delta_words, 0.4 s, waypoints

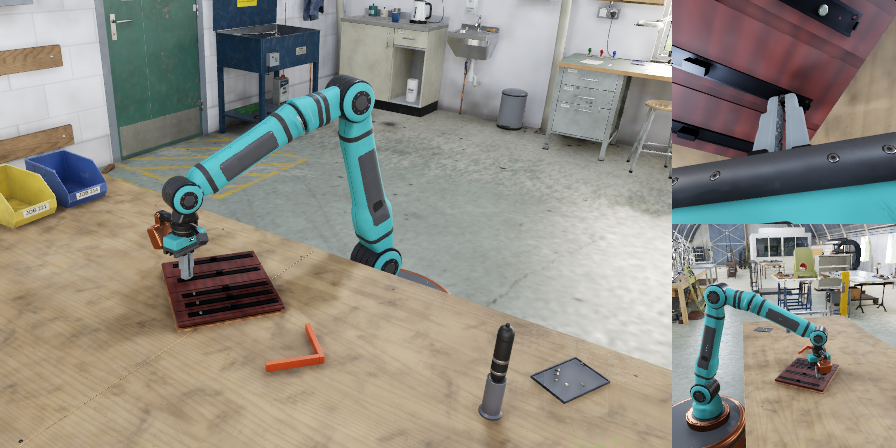R -361 820 1387, 0 100 -3, -53 -3 -85, 6. Base. Camera 858, 2 43 90, 100 -5 0

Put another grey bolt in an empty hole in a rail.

R right 6 down 2 away 3 tipnear 1 cw 52 open 1 B500500500
